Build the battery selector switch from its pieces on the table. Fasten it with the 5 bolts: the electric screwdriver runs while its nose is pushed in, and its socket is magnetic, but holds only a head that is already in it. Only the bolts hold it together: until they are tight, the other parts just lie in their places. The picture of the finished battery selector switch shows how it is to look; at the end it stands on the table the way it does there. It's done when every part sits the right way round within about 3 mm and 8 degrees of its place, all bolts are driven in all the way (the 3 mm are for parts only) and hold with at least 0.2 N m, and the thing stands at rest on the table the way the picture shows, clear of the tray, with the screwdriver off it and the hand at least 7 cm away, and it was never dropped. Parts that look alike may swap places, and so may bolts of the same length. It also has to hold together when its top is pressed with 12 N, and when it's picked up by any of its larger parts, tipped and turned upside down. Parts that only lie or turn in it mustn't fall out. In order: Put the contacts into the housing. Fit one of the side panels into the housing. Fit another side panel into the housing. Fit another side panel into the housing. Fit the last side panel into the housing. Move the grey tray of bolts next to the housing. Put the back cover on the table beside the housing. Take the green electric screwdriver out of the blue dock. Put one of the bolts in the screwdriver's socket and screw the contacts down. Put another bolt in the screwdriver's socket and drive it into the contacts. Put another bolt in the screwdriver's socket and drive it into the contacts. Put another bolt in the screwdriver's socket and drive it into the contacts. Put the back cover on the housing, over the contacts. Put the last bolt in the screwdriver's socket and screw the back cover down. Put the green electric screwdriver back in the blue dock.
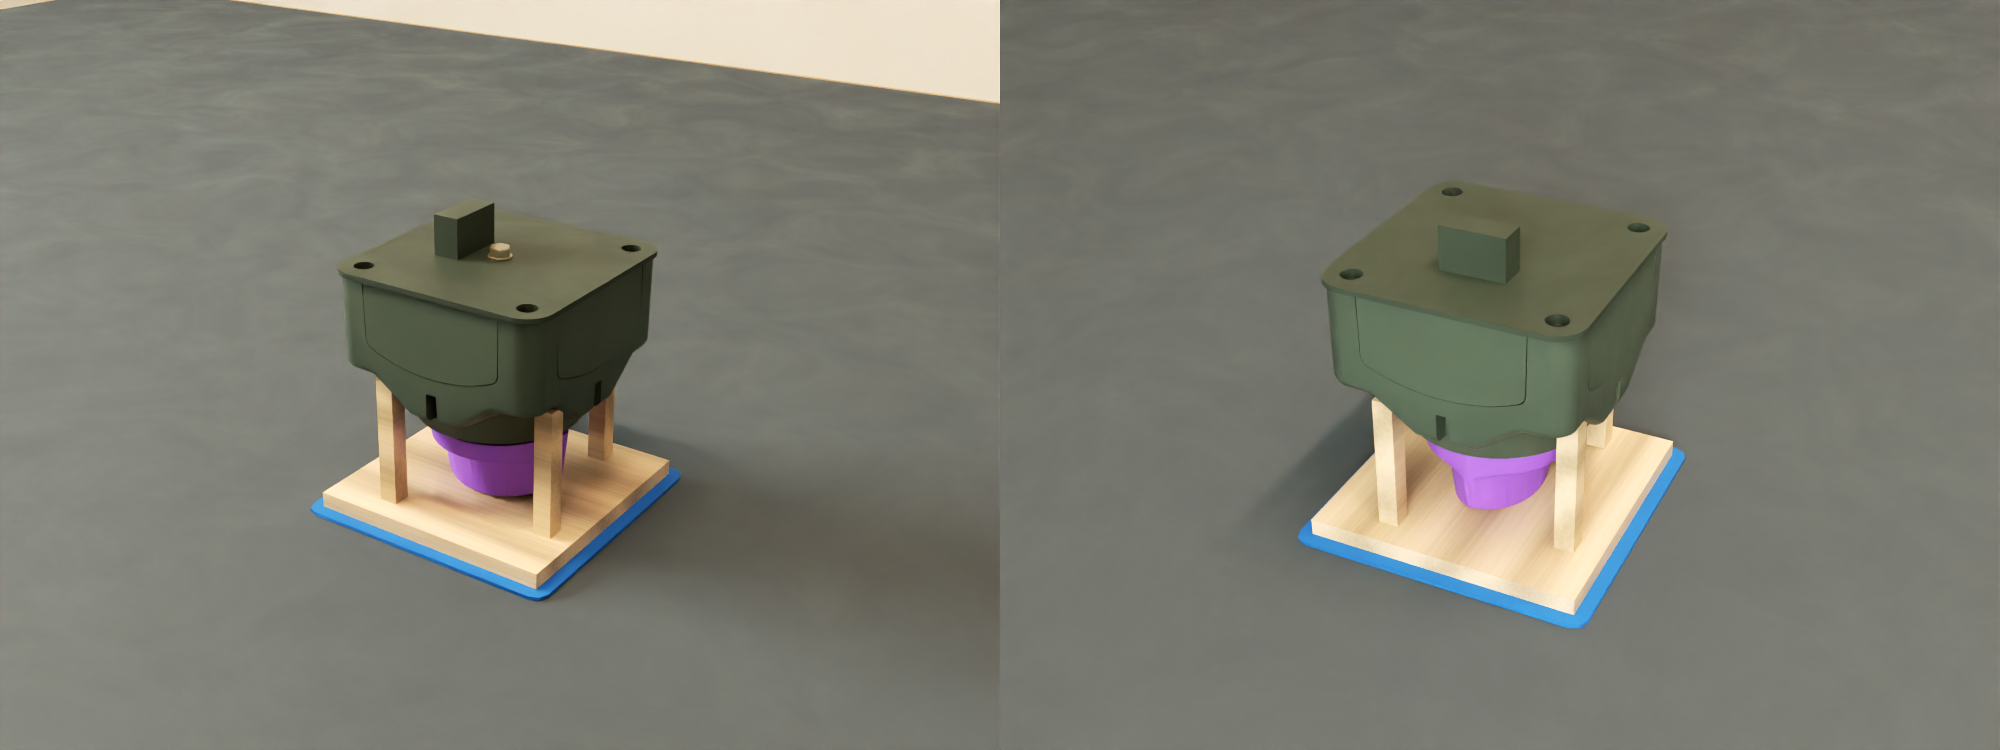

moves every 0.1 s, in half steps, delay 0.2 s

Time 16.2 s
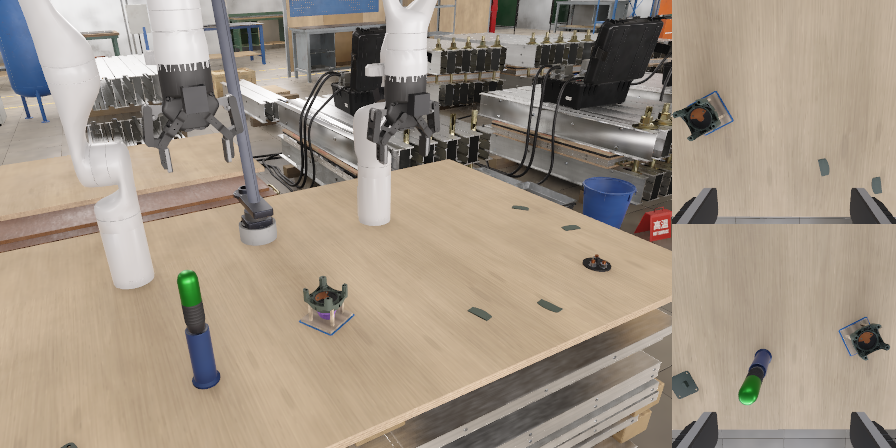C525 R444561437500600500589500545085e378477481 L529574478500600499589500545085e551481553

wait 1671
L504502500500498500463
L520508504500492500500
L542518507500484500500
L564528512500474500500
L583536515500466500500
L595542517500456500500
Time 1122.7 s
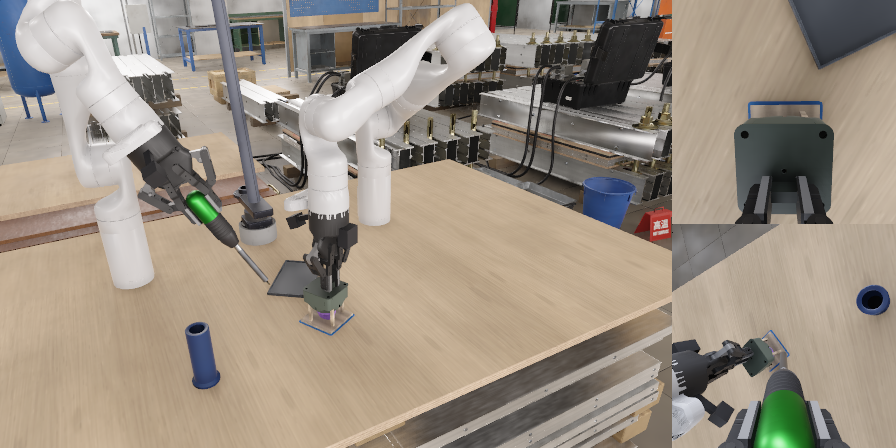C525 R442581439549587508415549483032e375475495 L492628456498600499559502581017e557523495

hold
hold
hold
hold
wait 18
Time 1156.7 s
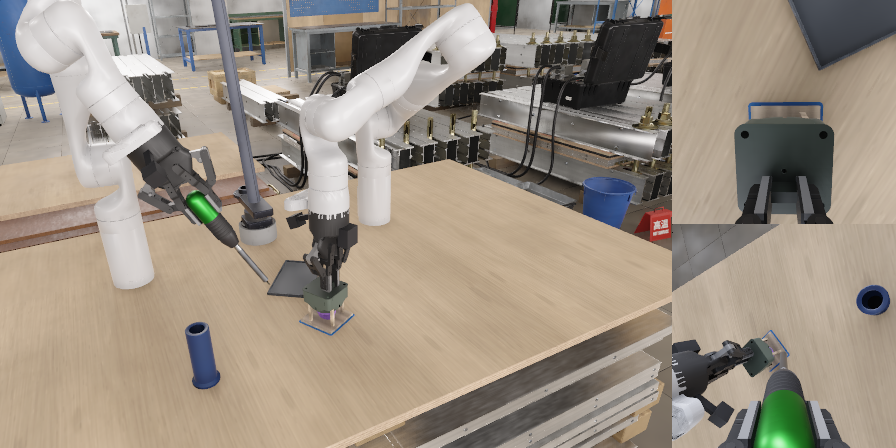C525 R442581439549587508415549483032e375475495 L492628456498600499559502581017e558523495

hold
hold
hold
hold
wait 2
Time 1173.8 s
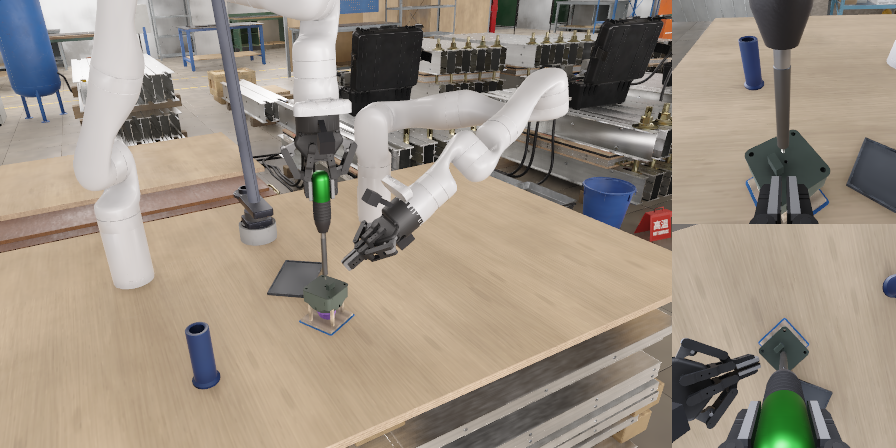C525 R490581458500600498402500480032e417485484 L502621463423555467461500592003e619559542

hold
hold
hold
hold
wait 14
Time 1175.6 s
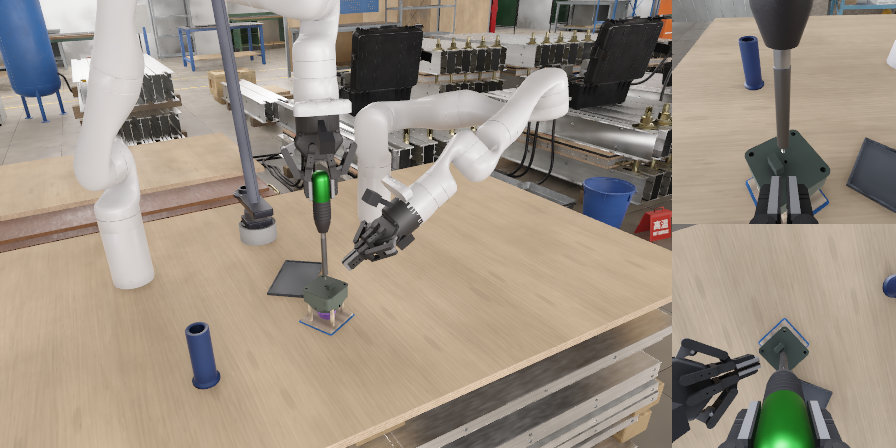C525 R490581458500600498402500480032e417485484 L502621463423555467461500592003e619559542

hold
hold
hold
hold
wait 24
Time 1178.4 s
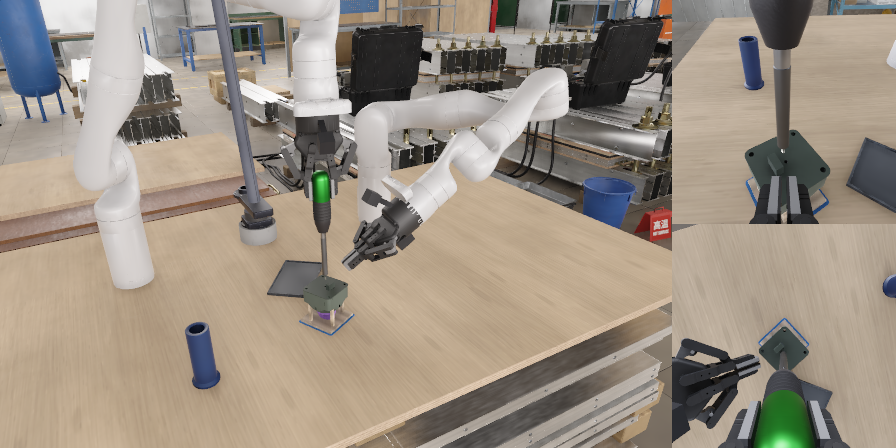C525 R490581458500600498402500480032e417485484 L502621463423555467461500592003e619559542

hold
hold
hold
hold
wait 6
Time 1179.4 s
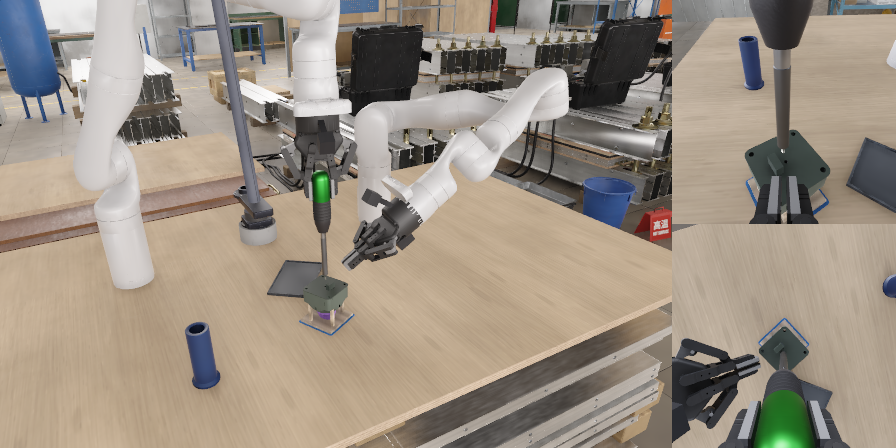C525 R490581458500600498402500480032e417485484 L502621463423555467461500592003e619559542

hold
hold
hold
hold
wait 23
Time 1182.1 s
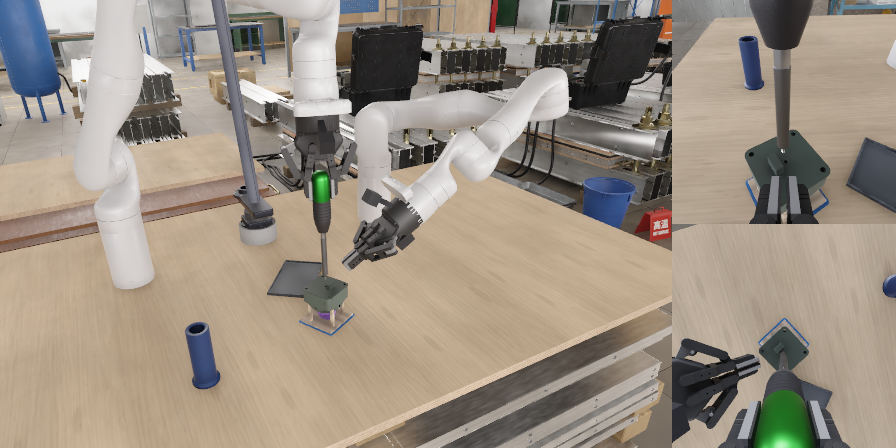C525 R490581458500600498402500480032e417485484 L502621463423555467461500592003e619559542

hold
hold
hold
hold
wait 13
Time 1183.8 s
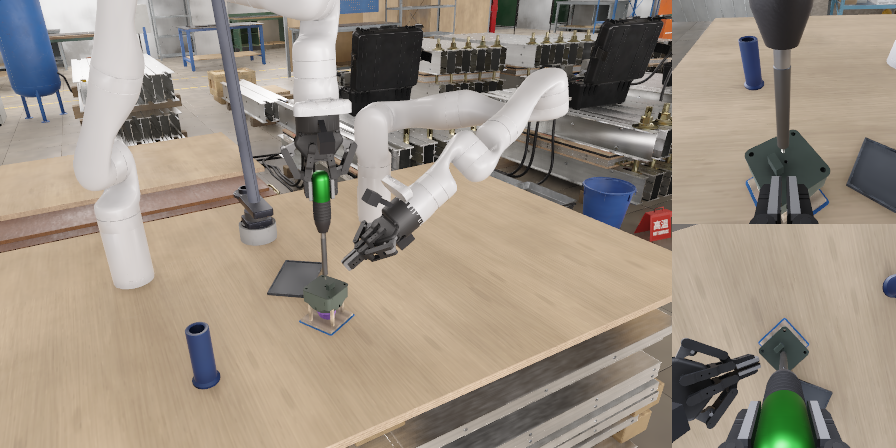C525 R490581458500600498402500480032e417485484 L502621463423555467461500592003e619559542

hold
hold
hold
hold
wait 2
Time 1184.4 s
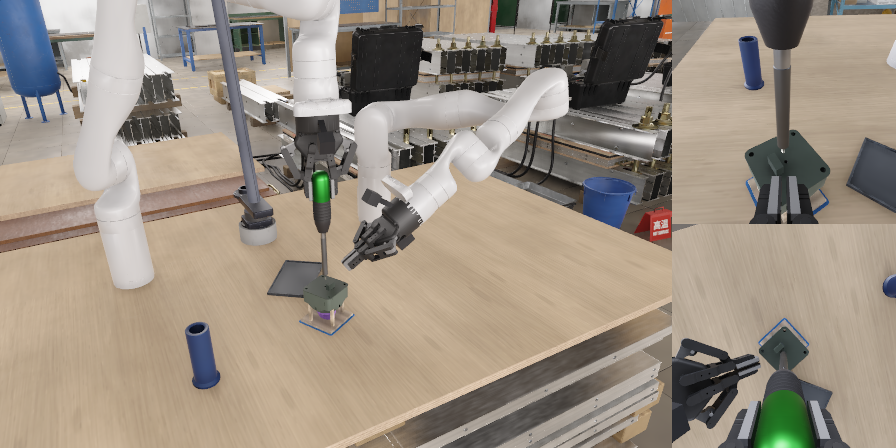C525 R490581458500600498402500480032e417485484 L502621463423555467461500592003e619559542

hold
hold
hold
hold
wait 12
